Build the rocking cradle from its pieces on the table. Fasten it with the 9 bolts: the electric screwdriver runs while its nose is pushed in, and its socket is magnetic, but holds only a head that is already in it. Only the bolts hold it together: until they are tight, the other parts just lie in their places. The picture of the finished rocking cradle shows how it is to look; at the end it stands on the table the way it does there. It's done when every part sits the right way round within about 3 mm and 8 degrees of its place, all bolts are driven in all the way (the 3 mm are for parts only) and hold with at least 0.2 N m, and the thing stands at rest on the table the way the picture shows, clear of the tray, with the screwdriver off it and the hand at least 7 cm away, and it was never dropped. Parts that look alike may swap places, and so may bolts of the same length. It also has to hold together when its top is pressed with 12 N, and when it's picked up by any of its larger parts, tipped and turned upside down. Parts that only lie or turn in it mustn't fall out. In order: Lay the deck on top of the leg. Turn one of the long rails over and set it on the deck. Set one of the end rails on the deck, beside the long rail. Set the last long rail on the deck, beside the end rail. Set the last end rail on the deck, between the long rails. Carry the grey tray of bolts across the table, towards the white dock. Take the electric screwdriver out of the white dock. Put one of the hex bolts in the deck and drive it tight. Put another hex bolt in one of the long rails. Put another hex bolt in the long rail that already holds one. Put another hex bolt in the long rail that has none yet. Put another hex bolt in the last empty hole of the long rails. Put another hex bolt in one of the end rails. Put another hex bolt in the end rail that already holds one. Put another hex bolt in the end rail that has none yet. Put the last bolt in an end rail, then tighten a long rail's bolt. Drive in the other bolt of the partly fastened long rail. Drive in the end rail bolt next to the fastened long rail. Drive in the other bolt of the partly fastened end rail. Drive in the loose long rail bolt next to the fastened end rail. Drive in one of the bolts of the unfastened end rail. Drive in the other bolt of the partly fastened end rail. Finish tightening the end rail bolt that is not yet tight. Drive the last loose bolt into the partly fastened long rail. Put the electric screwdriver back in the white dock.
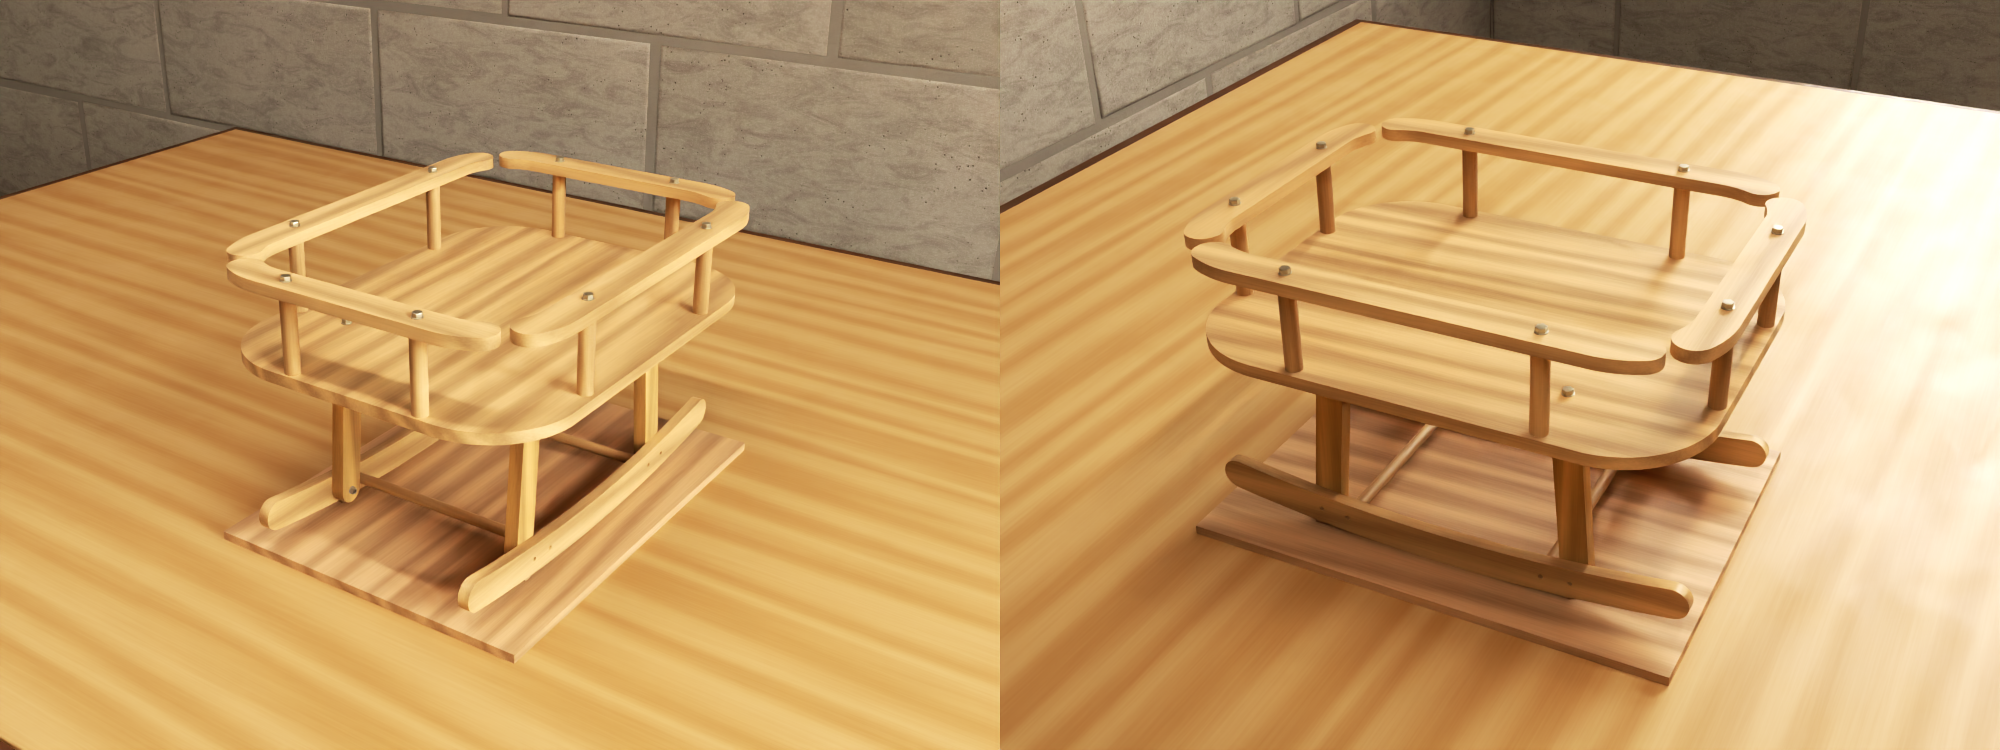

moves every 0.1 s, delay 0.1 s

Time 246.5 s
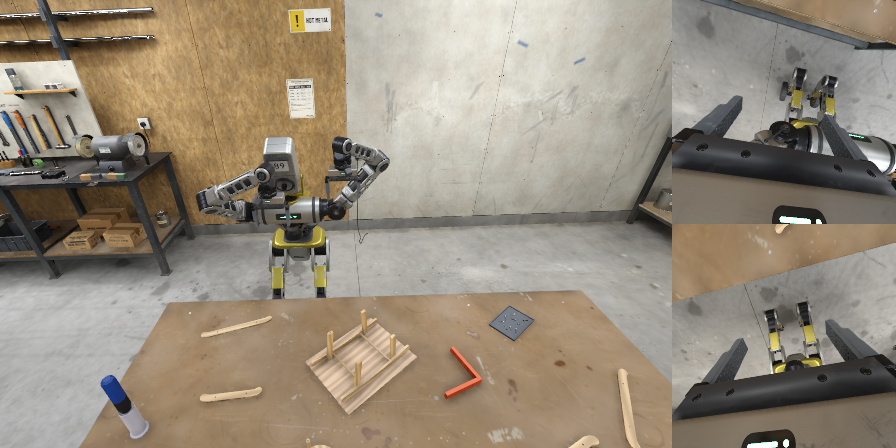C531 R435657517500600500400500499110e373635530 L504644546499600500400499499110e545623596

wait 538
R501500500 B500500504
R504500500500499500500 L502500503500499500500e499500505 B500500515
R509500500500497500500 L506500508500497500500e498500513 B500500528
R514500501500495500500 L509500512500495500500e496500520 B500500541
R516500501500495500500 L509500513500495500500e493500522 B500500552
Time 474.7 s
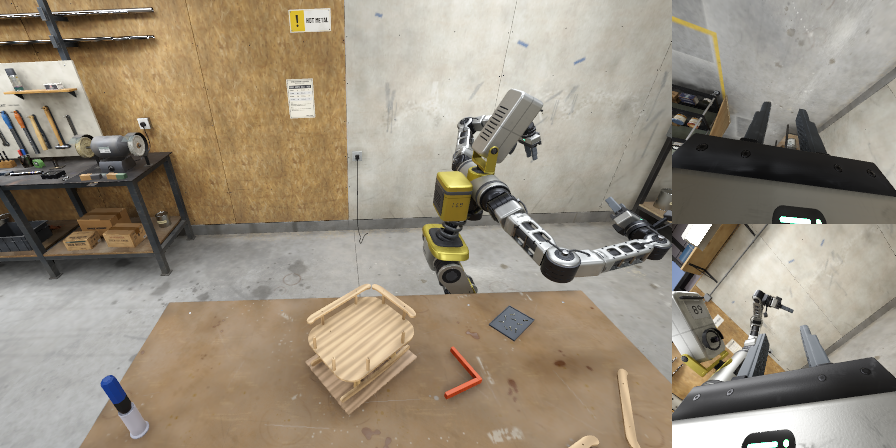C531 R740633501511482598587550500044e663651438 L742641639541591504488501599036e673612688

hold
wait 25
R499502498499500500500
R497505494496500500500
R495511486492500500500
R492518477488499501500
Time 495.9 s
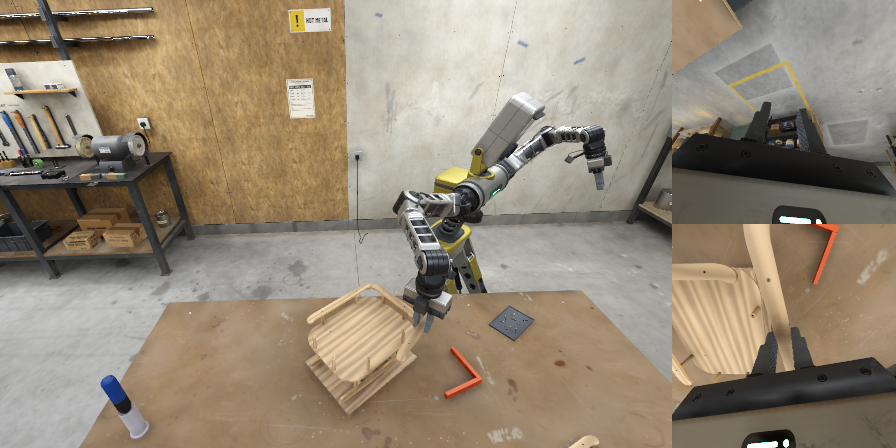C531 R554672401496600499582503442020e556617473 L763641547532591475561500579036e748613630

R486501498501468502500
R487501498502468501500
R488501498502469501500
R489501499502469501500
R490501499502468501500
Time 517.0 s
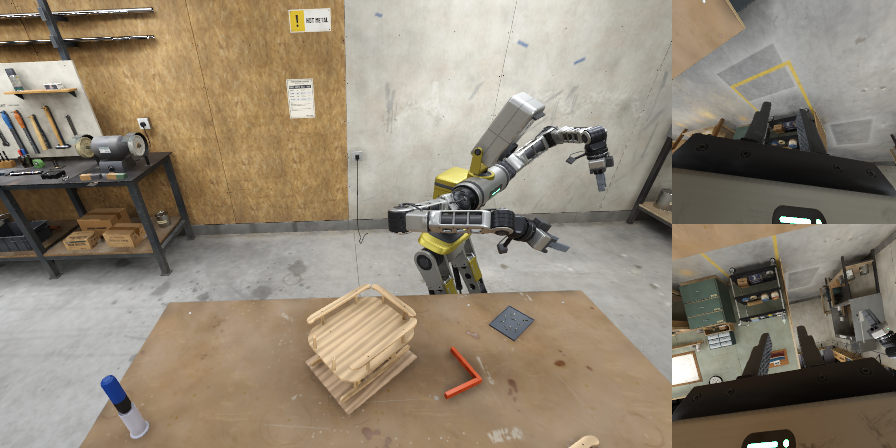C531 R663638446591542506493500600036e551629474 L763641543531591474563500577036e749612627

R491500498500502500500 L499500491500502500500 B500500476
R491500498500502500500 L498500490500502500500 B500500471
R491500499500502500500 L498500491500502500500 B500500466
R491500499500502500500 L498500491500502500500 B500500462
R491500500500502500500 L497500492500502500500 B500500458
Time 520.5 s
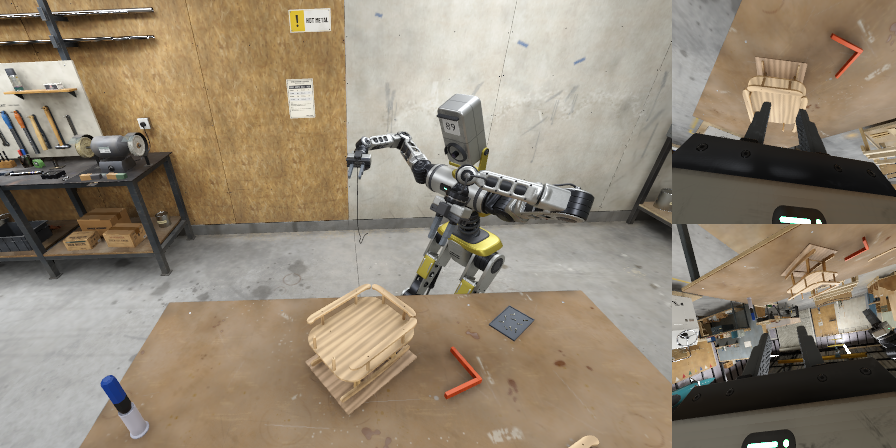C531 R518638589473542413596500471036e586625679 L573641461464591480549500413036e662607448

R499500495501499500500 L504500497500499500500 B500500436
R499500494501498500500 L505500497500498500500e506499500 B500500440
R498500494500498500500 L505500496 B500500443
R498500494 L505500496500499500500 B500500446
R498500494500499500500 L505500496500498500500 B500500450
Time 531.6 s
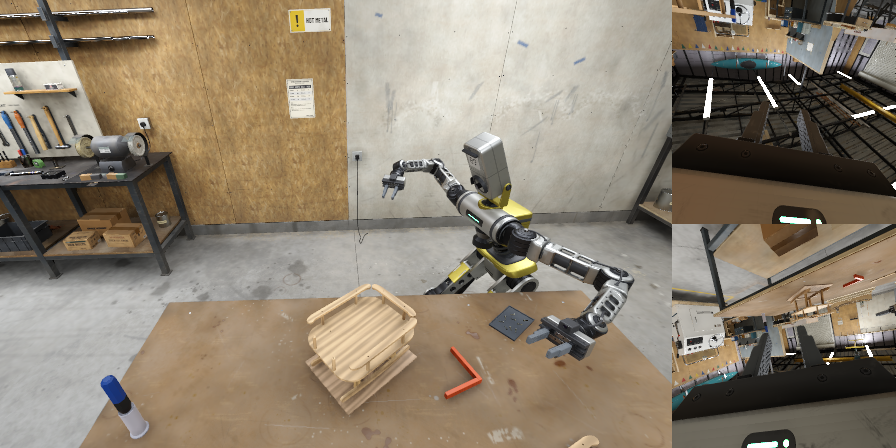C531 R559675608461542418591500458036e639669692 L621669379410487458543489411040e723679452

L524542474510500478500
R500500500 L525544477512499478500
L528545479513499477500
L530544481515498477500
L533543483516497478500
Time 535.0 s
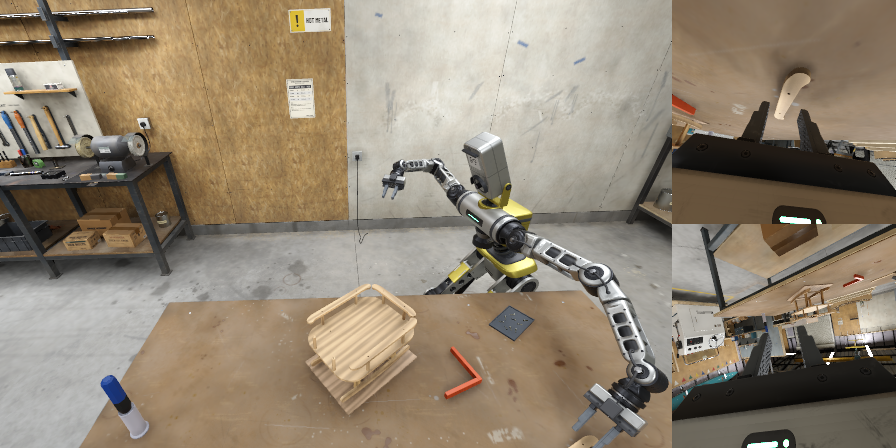C531 R559675608461542418591500457036e639669692 L654727356440575472542500409040e699669441

L502511499
L501510499
L500508499
L500505500
L501503500
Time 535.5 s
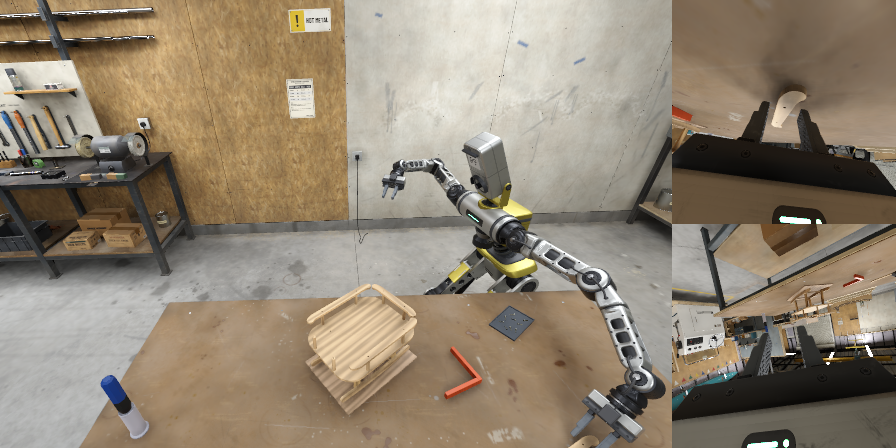C531 R559675608461542418591500457036e639669692 L654732356440575472542500409040e698673440

hold
hold
L500500500500500500460
hold
hold
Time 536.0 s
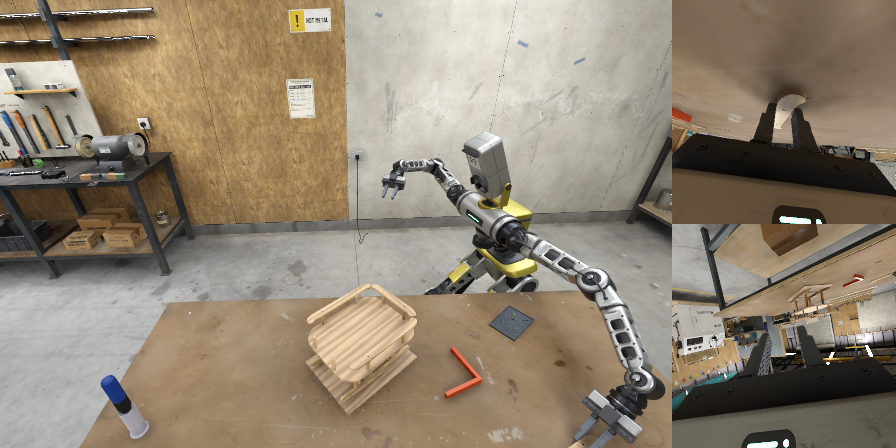C531 R559675608461542418591500457036e639669692 L654733356440575472542500409021e698673440

hold
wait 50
R502500497499499496500 L500496500
R505500493498498492505 L499491500
R508499488497497486500 L499485502500501500500
R511498484496496481500 L498481506500503501500
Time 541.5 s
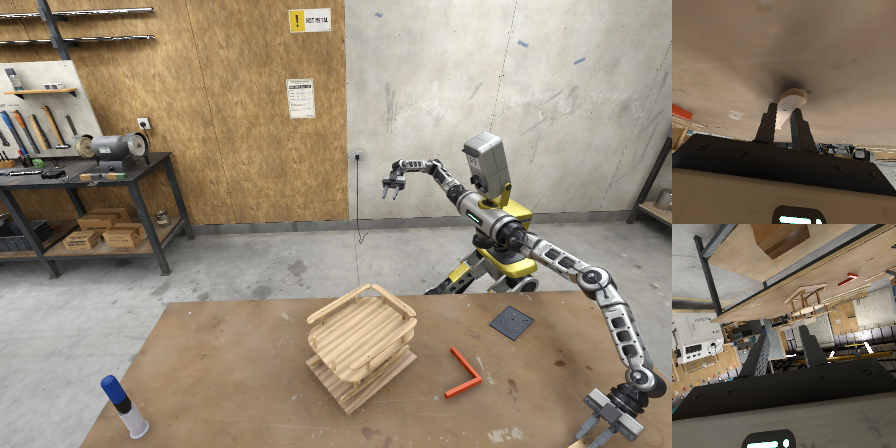C531 R561675606467543416591492459041e637670692 L654730356440575472542499409020e698672440

R513497480495495476500e462535490 L493478514499507502500
R515496477494495472500 L488479523498511502500
R515497476494494470500 L482484532497516503500
R515498476494494470503 L476490539496521504500
R516496476494494471500 L471490543496523505500
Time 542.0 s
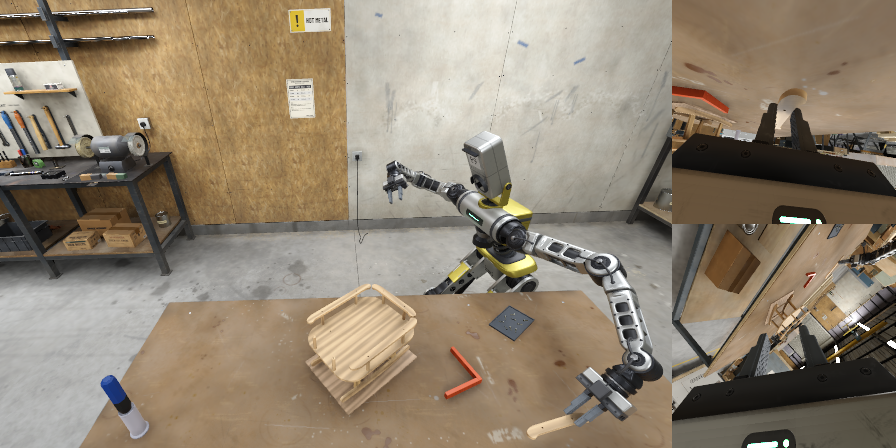C531 R568673594498542409578444472044e617687686 L648720368432571482522497403020e704662444

R517495476494494471500 L469489545496523505500
R516495476493494471500 L469489546496523505500
R516494476493494470500 L470490546496523506500
R515494477494494470500 L470489546497523506500
R514495478494494472500 L471489547497523506500
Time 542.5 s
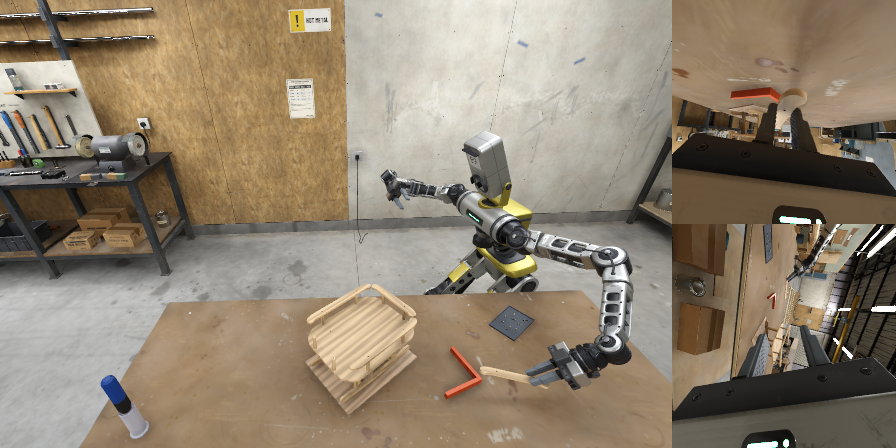C531 R577671580527522406537408489044e605696677 L632715394423563509480489403020e709658448

R514495478494495476500 L473485547497522507500
R515494477496496481500 L475481545498521508500
R513495478497497487500 L477480545498521509500
R511497481498499493500 L479480547499521509500
R507498485499500497500 L481480548499520509500
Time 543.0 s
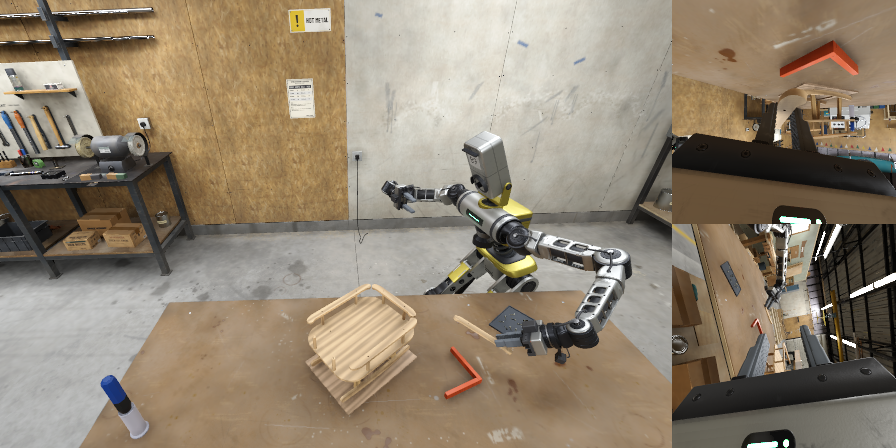C531 R584668567539501408501400500044e600702670 L618706420425553538444479420020e710659448

R503499489 L482480547499519510500
R501500494 L483481546500519511500
L484481545500518512500
L484479546500517512500
L484478547500517512500
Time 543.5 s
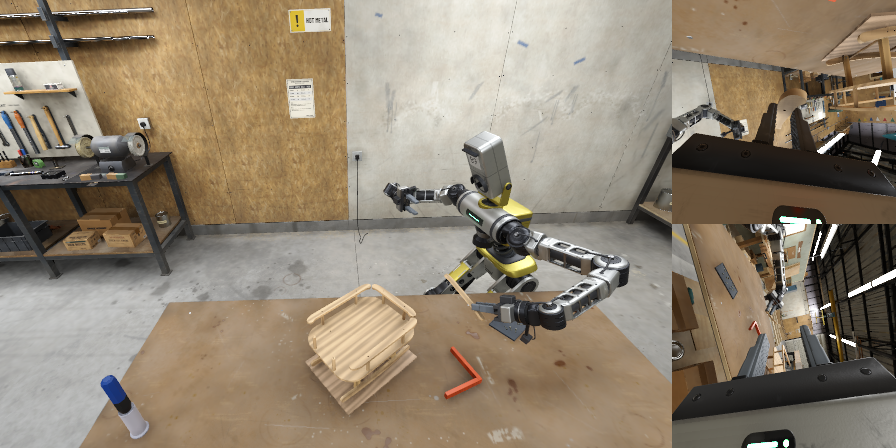C531 R585667563539500408500400500044e598703667 L609695446434539563425464444020e709664446

L484479548500516513500
L485480547501516514500
L487480545501515515500
L489481544500514515500
L489481546500513515500
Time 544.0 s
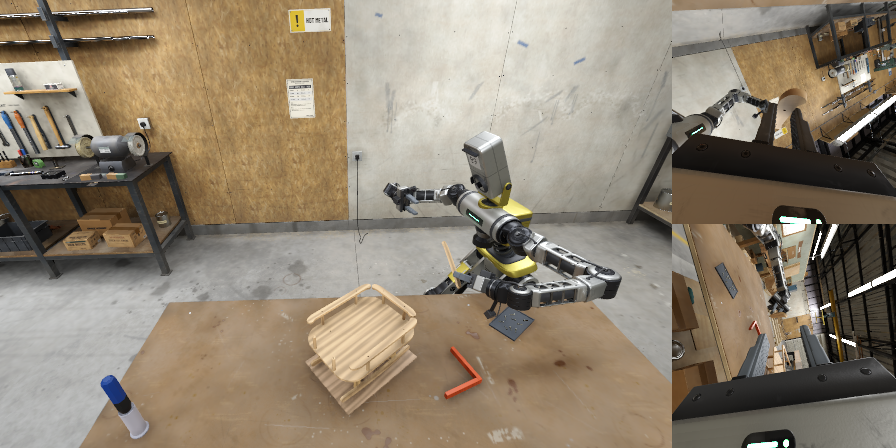C531 R585668563539500408500400500044e598703667 L602683472448523582424445467020e702672442

L487481548500513516500
L488481548500512517500
L489481547500511518500
L489484547499511519500
L489486547499511519500
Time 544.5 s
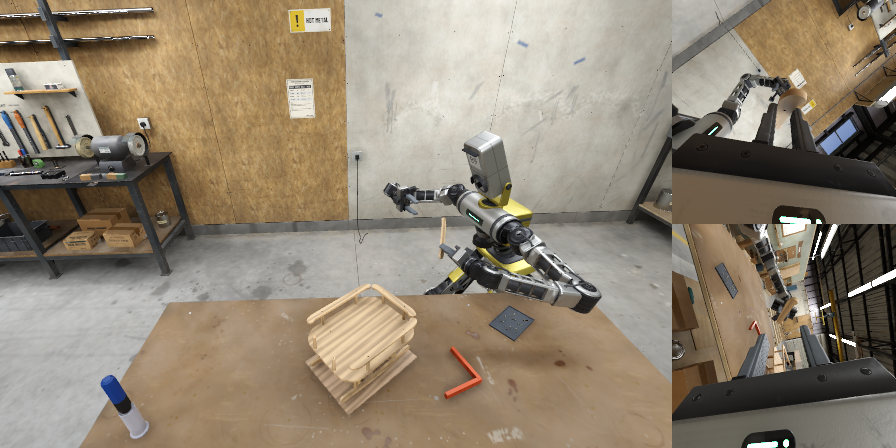C531 R585668564539500408500400500044e598703667 L596673499464509593440422484020e688682438

L489487548499510520500
L488489548499509521500
L486493549498508522500
L485497548497508522500
L485500543497507521500
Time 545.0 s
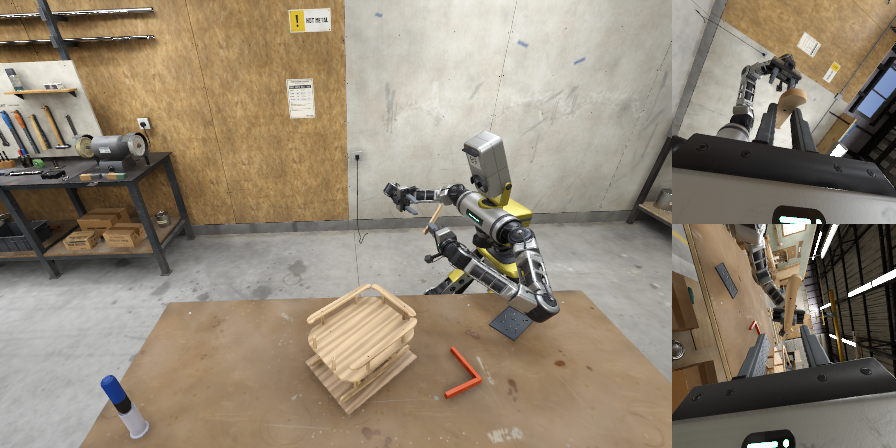C531 R585668563539500408500400500044e598703667 L590667526480500598474404495020e662695441

L486501536497506518500
L489502525497504513500
L493502515498502509500
L496502506
L499501501500501501500
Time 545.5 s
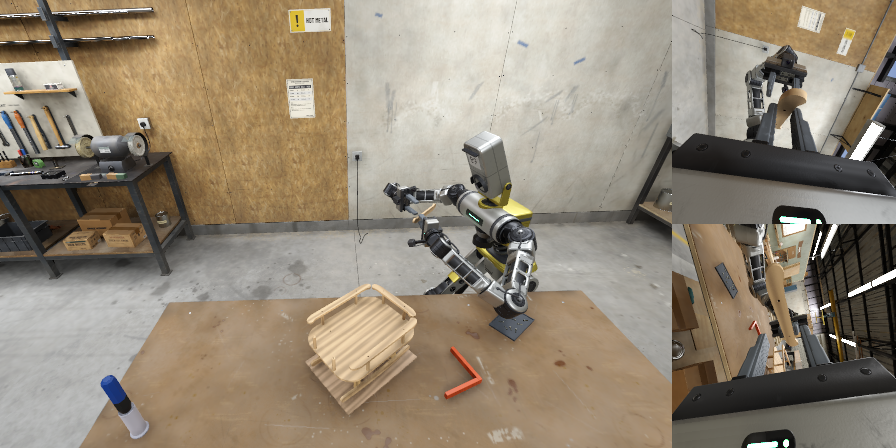C531 R585668564539500408500400500044e598703667 L584667542489500599500400500020e643701450

hold
L500500500
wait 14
R501500497
R504500492
R507501485
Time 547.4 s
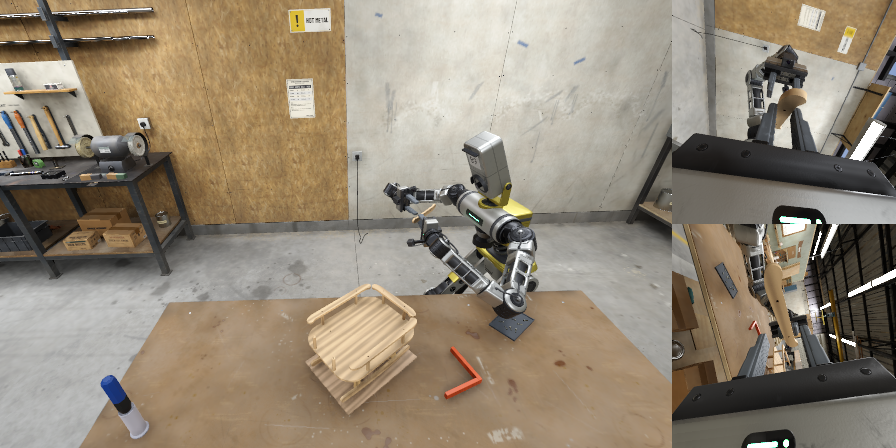C531 R585668563539500408500400500044e598703667 L584668542489500599500400500020e642701450

R510501479
R511500478500501501500
R509500481
R507500485
R505501490
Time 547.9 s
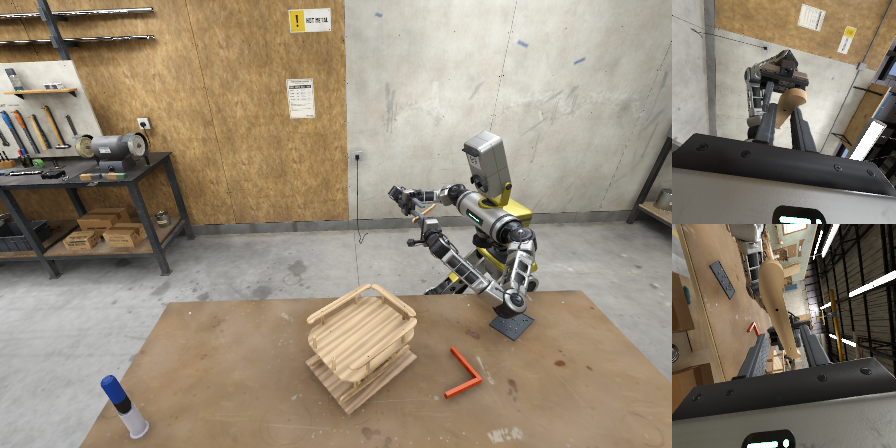C531 R590668553538500408501400500044e594703661 L584668542489500599500400500020e642701450

R502500495
hold
R500500500
R500500500500500500460
R500500500500500500460
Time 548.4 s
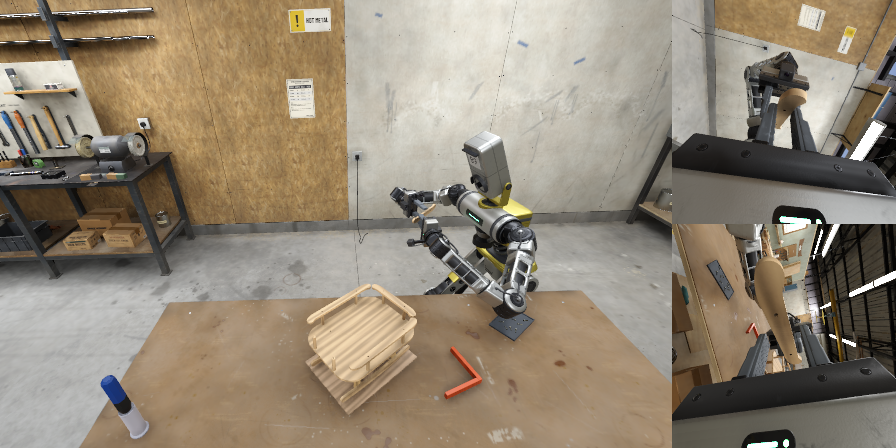C531 R591668550538500408501400500044e592703660 L584668542489500599500400500020e642701450

R500500500500500500467
hold
hold
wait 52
L500499500500499500524
hold
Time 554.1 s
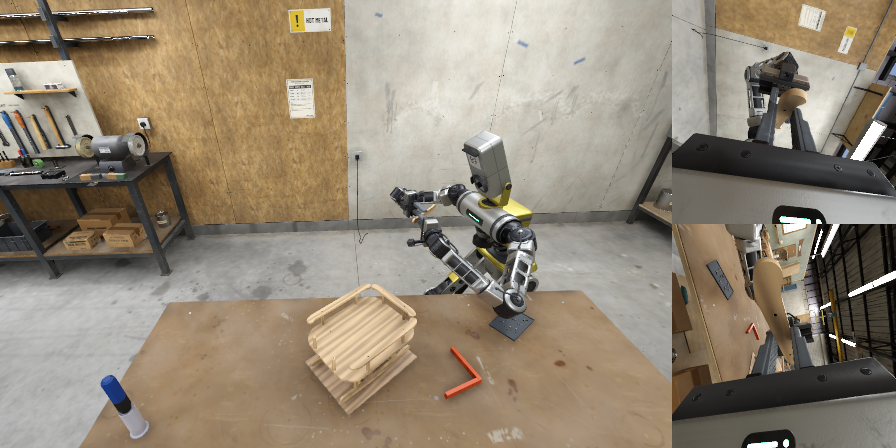C531 R591668550538500408501400500020e592703660 L584668542489500599500400500020e642701450

L500500500501500500500
L500501500
hold
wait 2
L500500496
L501500489
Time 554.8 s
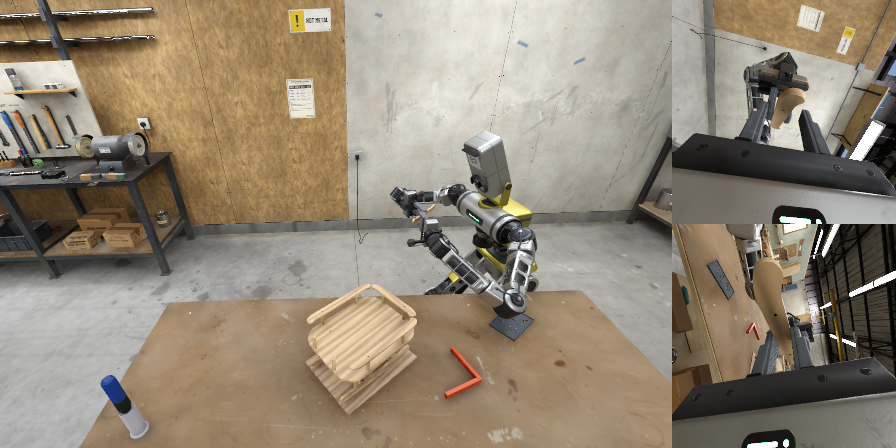C531 R591668550538500408501400500020e592703660 L584667542489499599500400499044e643701450

R500500501 L502500481e511496493
R499500503e501497503 L503500473
R497498506 L504501466498497499500
R496495508 L505504460496493498500
R496490510 L506506456494487496500
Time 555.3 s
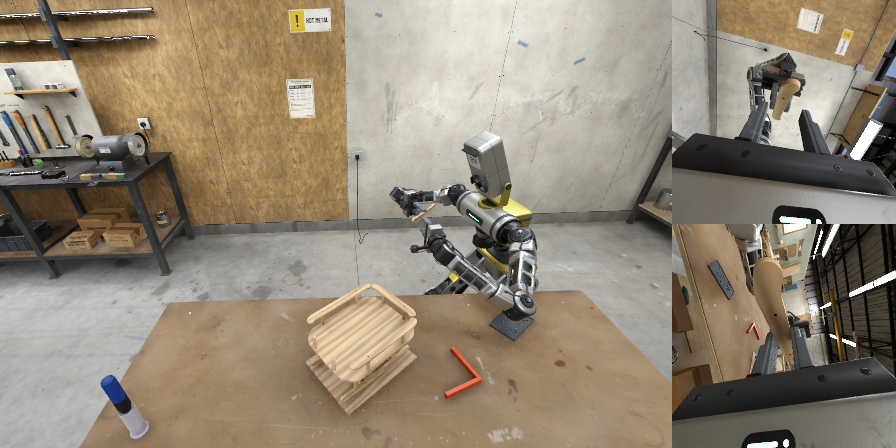C531 R591668551538500408501400500020e593702661 L585668529487501599500400501044e650700446

R495487510 L507507454492482494500
R496486508 L508508451489477493500
R499488503 L508509448488474493500
R500492500 L508509447488473493500
L508508448487474492500
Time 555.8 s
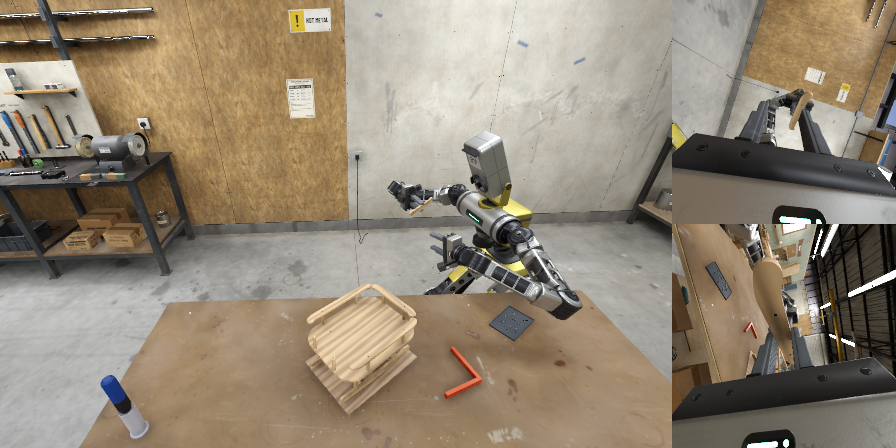C531 R589661556538500408501400500020e593699662 L588672503453520586486402515044e679687438

R499499500 L510503456489477493500
L513495467491480494500
L517486483493486496500e526484510
L520476499496492498500
L522468510498496499500
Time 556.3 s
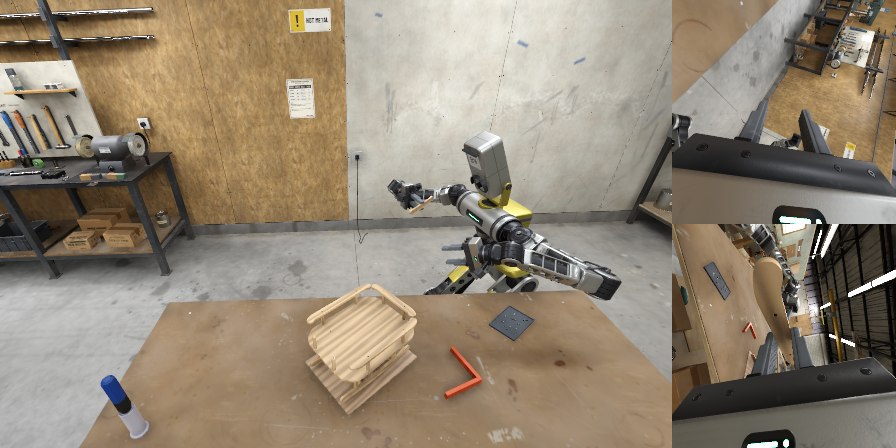C531 R589660555538500408501400500020e592699662 L595671482427540555467409524044e702672442

L523463518
L524462521
L525462522e479511491
L524464520e450526482
L521469517e433525483
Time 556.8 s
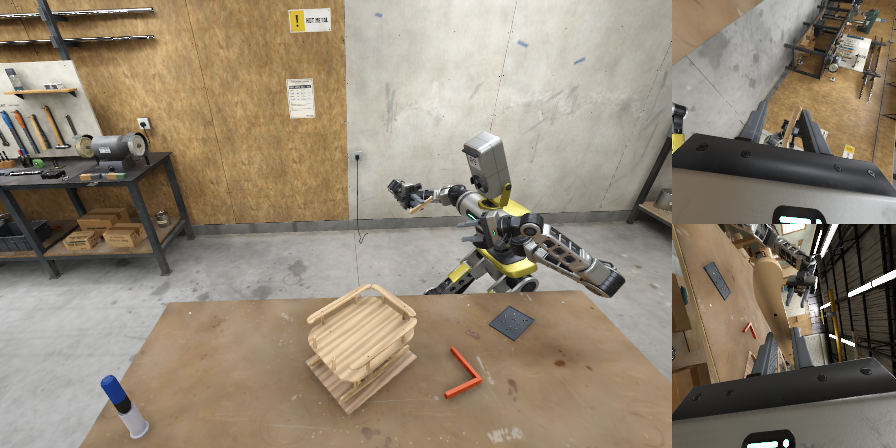C531 R589660556538500408501400500020e592699662 L608651491426542552466409525044e702672442

L519472516
L520470518
L522467520
L520467519
L517470516
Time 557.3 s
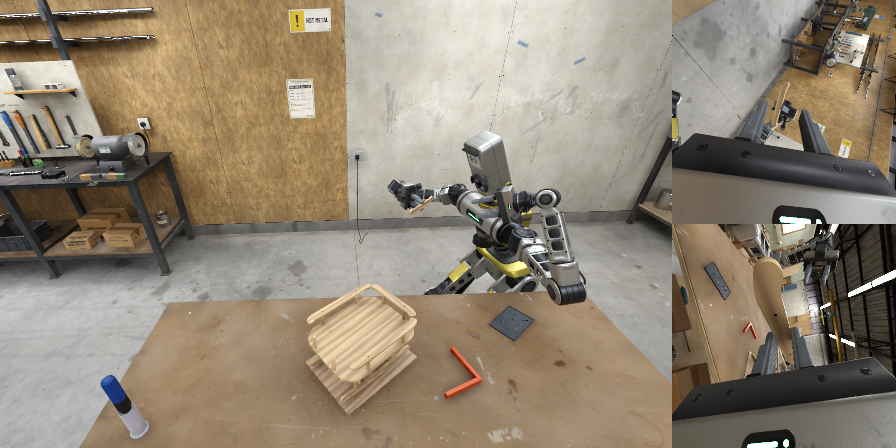C531 R589660555538500408501400500020e592699662 L620633500426542552466409525044e672673438

L512478511
L508486506
L505494503
L502498501
hold
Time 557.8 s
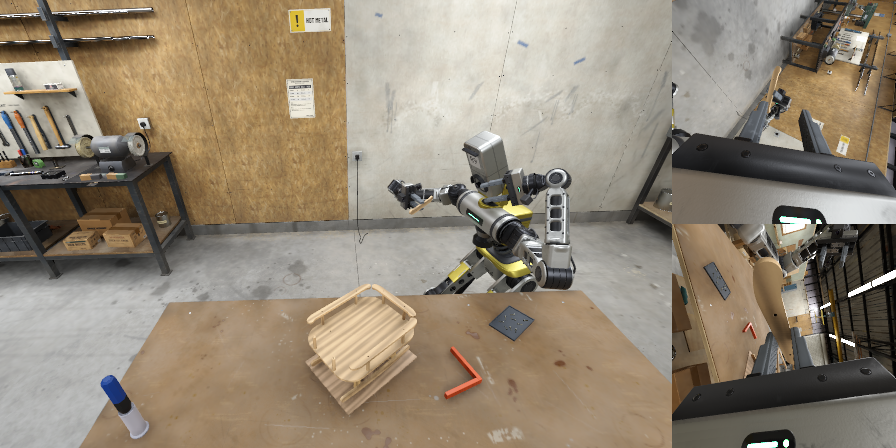C531 R589660555538500408501400500020e592699662 L627623505426542552465409525044e663662441

hold
hold
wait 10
L500498500
L500494500
L500489500
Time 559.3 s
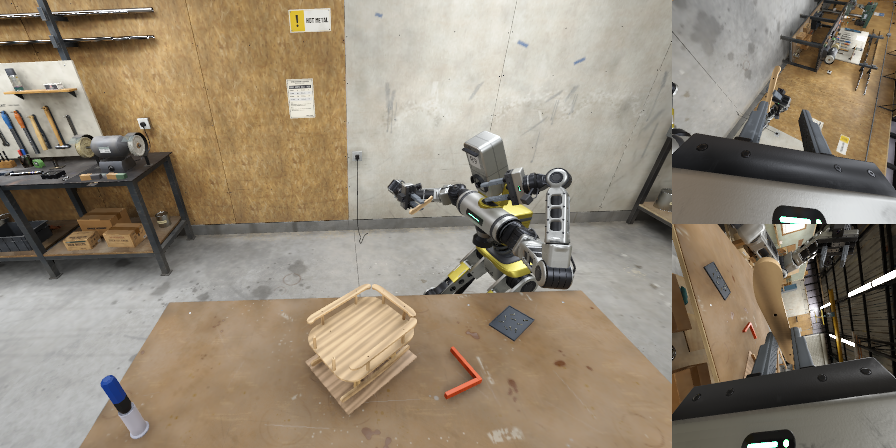C531 R589660555538500408501400500020e592699662 L627622505426542552466409525044e663662441

L500482500
L500477500
L501474500
L502478501
L501485501500500500500e501487506
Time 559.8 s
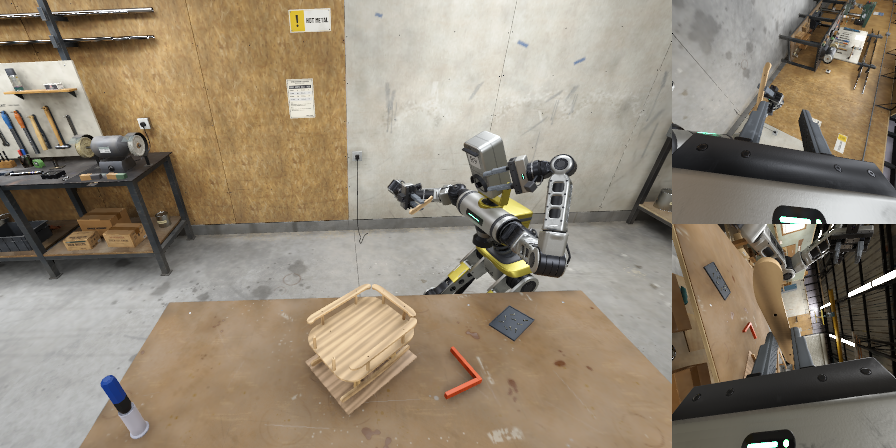C531 R589660555538500408501400500020e592699662 L627611505426543553466409525044e658653445

L499492501
L499496500
hold
hold
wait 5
B500500498
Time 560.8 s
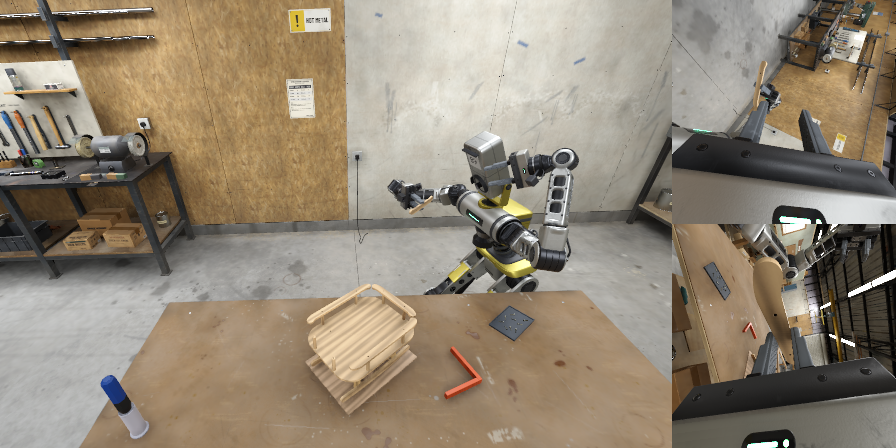C531 R589660555538500408501400500020e592699662 L627608506426542553466409525044e658650447

R500500503500501500500 L498500502500501500500 B500500487
R499500510500503500500 L493500505500503500500 B500500469
R497500518500505500500 L488500510500505500500 B500500453
R498500520500506500500 L487500513500506500500 B500500444
R500500515500505500500 L490500511500505500500 B500500442
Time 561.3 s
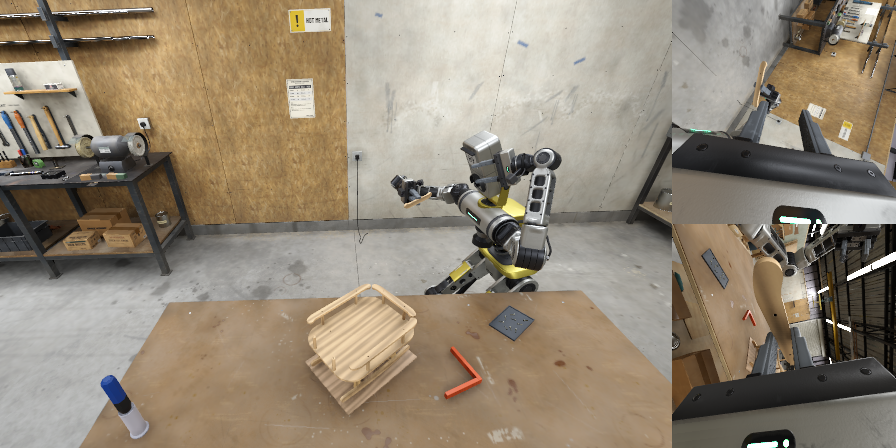C531 R588660570523500403501400500020e604698673 L617608514436542564470409530044e645650450

R501500508 L495500505500503500500 B500500448
R500499499500499500500 L501500499500500500500 B500500460
R499500489500497500500 L506500492500497500500 B500500478
R498500482500495500500 L509500486500494500500 B502500494
R498500480500494500500 L510500485500494500500 B506500501
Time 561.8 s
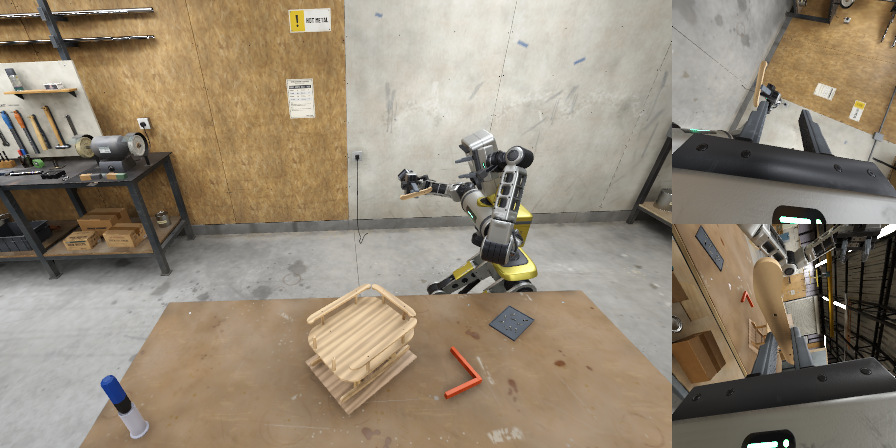C531 R589660584508500400501400500020e626698686 L610608524446543573475410535044e624650458

R498500485500495500500 L508500489500495500500 B513500501
R498500493 B520500500
L500500499 B527500500
R499501500 B534500499
B540500499
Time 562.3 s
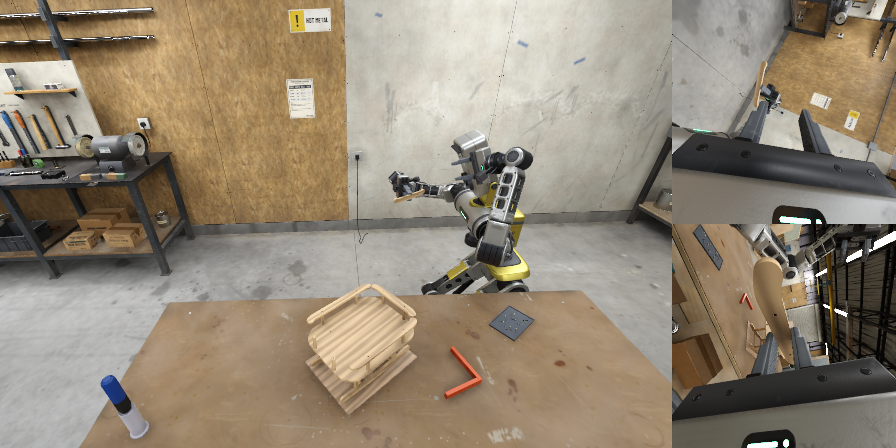C531 R578660578514500401501400500020e610699680 L603608520442543569473409533044e619649456

B545500500
R500500500500499500500 B550500500
B555500499
B559500499
B562500499
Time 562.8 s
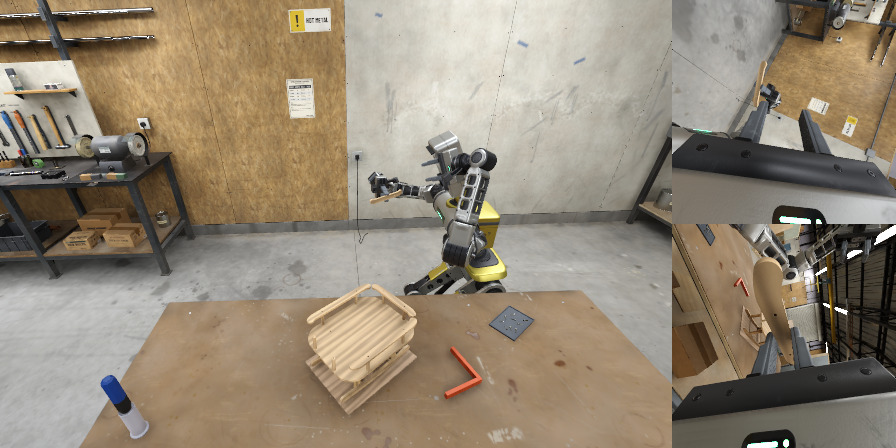C531 R550660578514500401501400500020e584699680 L575608520442543570473410533044e593649456

B565500499
B568500500
B570500500
B571500499
B571500499
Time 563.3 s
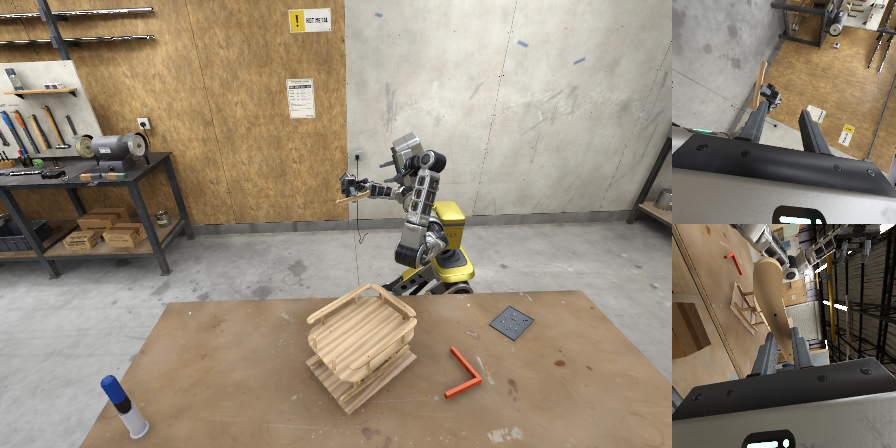C531 R513660578514500401501400500020e547699680 L537608520442543570473410533044e556649456

B570500499
B569500499
B568500500
B566500500
B562500499
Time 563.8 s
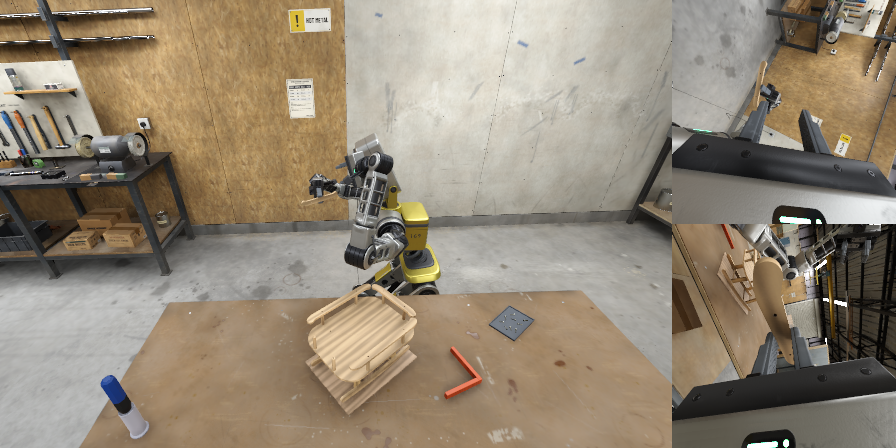C531 R474660579514500401501400500020e509699681 L498608521442543570473410533044e517649456

B558500499
L501500500 B554500500
B550500500
B545500499
B539500499
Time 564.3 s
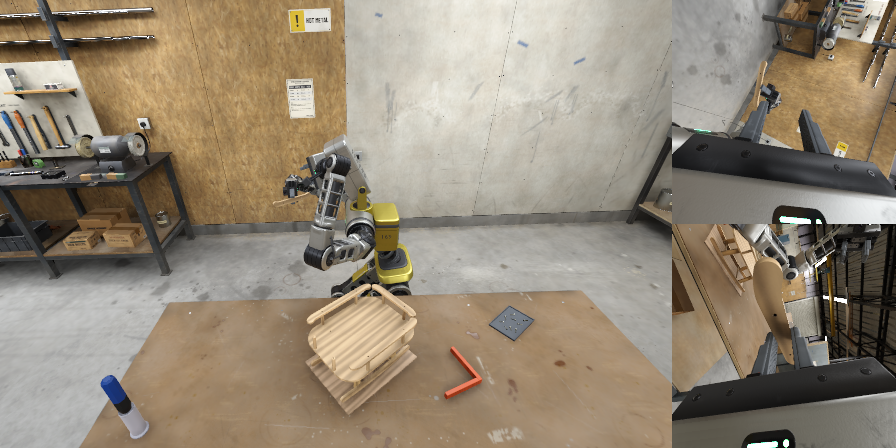C531 R444660579513500401501400500020e477699681 L467608521443543570473410533044e485650457

B533500500
B526500500
B519500500
B513500500
B506500500
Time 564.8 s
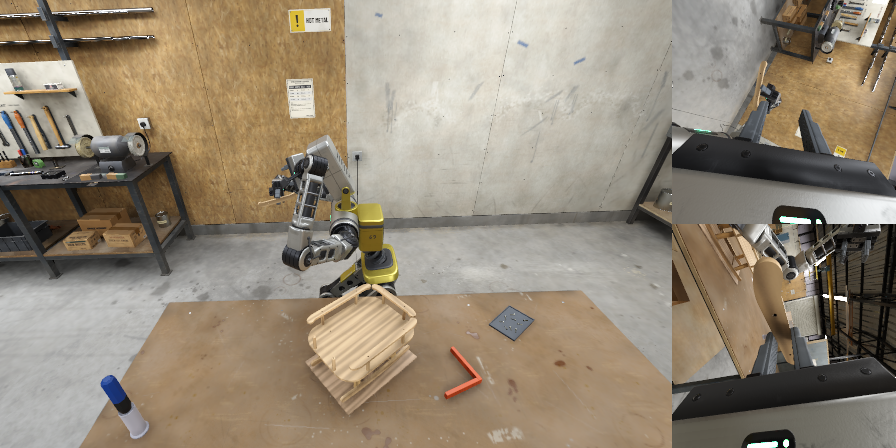C531 R429660580513500401501400500020e460699681 L452608521443543570473410533044e468650457

B501500502
R501499498 L503500499500499500500 B500500506
R500500496500499500500 L503500497500498500500 B500500513
R499500493500498500500 L503500495500498500500 B500500519
R500500492500497500500 L505500494500498500500 B500500525
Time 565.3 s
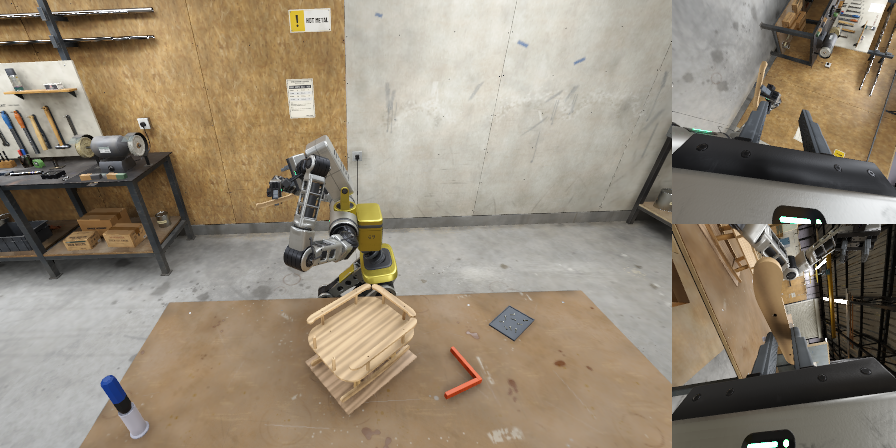C531 R427660576517500401501400500020e456699680 L454608519440543567472410532044e469649456

R500500492500497500500 L505500494500497500500 B501500531
R499500492500498500500 L505500495500497500500 B501500536
R500500492500498500500 L505500495500498500500 B500500541
R501500492500498500500 L506500495500498500500 B500500547
R501500492500498500500 L506500496500497500500 B500500552
